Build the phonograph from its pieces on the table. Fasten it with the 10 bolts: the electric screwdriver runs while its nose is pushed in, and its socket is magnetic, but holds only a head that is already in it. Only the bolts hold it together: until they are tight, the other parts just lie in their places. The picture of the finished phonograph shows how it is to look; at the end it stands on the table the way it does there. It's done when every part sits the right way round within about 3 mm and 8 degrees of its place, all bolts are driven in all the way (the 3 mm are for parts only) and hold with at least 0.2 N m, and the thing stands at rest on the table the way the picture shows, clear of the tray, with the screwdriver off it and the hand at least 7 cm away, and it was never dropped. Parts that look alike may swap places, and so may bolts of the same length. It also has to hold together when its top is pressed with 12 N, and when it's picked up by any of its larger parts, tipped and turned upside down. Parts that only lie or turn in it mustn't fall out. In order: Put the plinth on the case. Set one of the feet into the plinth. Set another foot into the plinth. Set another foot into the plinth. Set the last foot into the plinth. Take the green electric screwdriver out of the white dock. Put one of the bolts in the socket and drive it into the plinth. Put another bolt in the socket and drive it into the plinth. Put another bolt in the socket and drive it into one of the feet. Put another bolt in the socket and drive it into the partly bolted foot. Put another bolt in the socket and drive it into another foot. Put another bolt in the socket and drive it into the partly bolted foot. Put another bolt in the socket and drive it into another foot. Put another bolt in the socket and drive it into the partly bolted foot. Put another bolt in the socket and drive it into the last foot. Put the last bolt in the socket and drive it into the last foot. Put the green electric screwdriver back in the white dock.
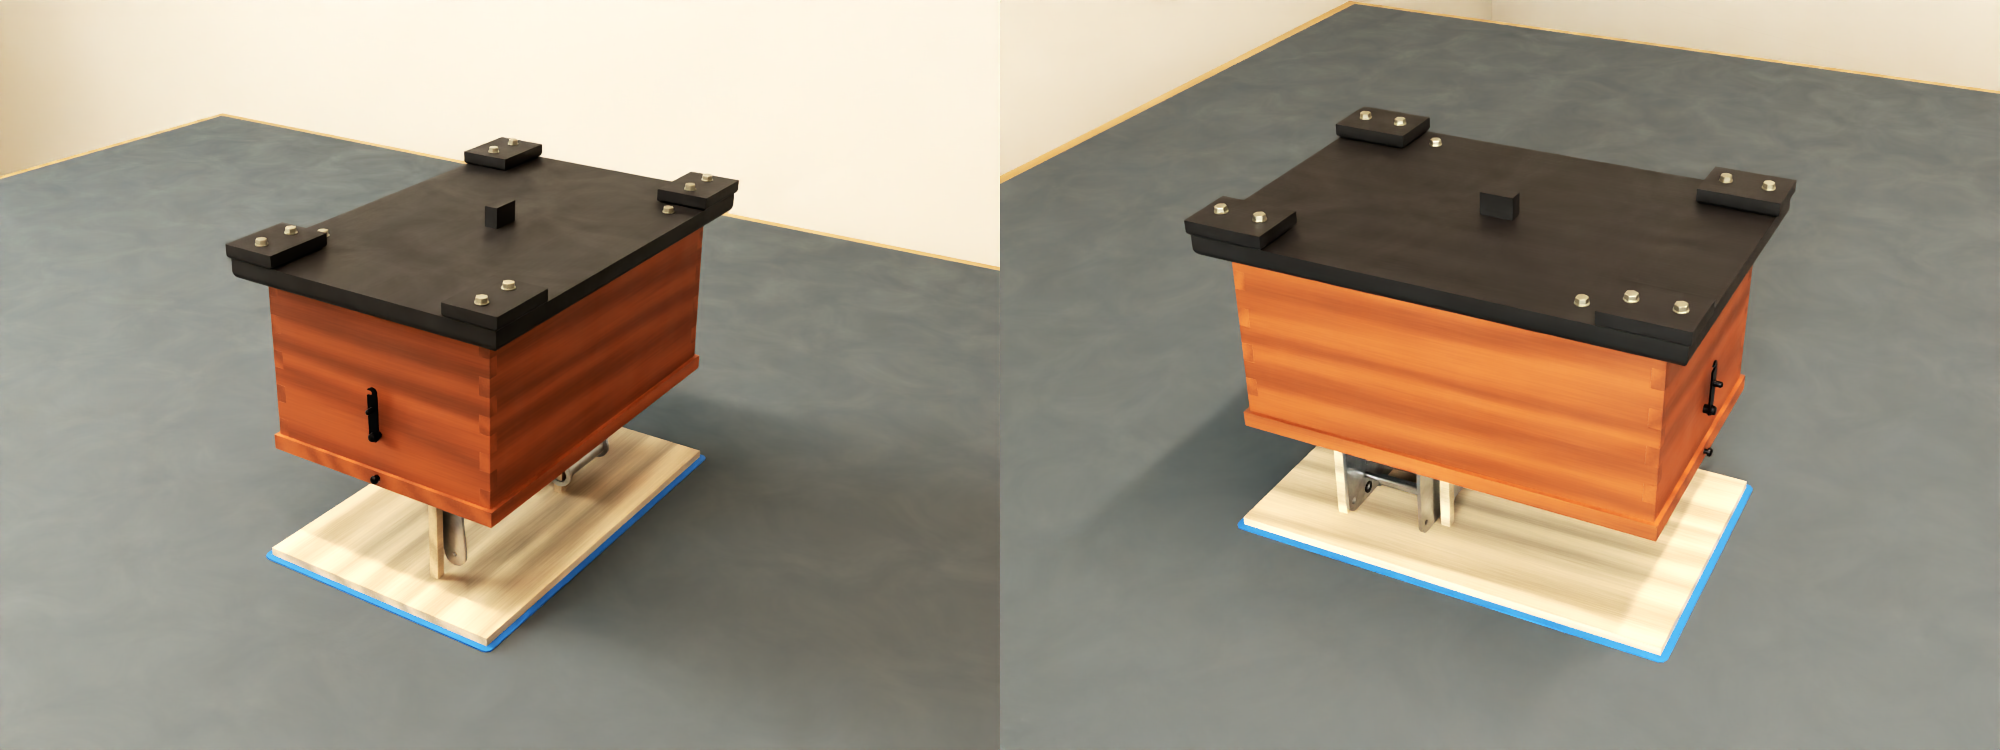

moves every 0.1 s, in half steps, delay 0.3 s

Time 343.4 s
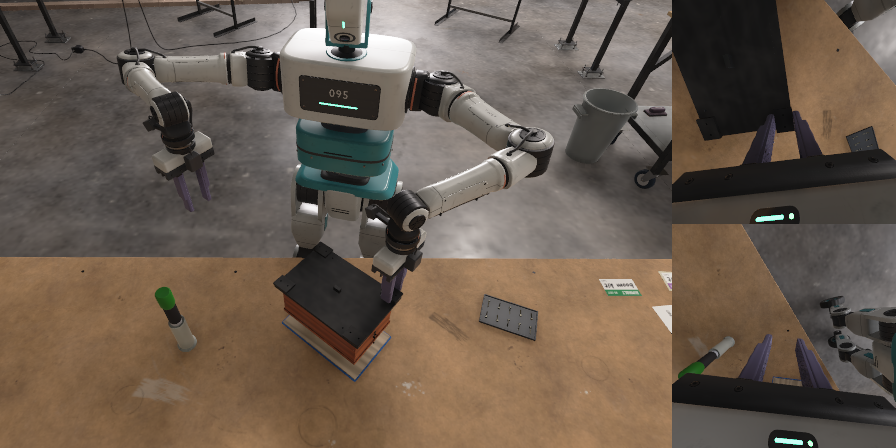C545 R412679442500600499564500577042e372622506 L531699389500600499565501576031e597623425

L502502501
L500504500
L500504500
L500504500
L500506500
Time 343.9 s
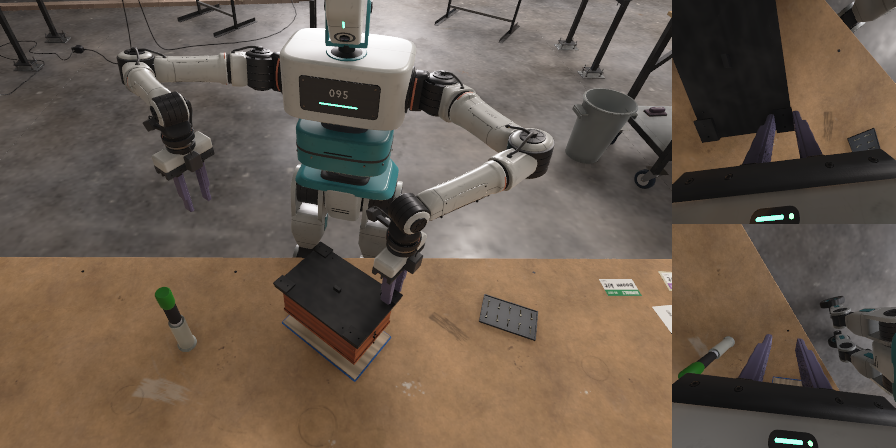C545 R412679442500600499564500577042e372622506 L531700389499600500565501576031e597624425

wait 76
R501500498500498500518 L500506500502500501514
R499502491497492501500 L500506500502500501511
R497508482494482504500
R495514469491468508500 L500506500500500500500
R495518458487456508500
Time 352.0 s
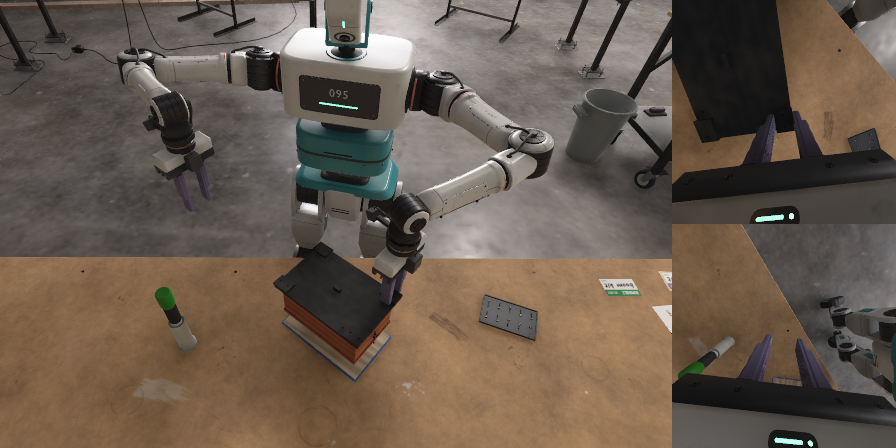C545 R412679442500600499563500577042e372622506 L531700389499600499565501576031e597624425

R493520449484446512500
R493522445483440513500
R494524441482438515500 L500500500
R494524439484440518500e503504490 L500496500
R494522441484440522500 L500484500e500490500
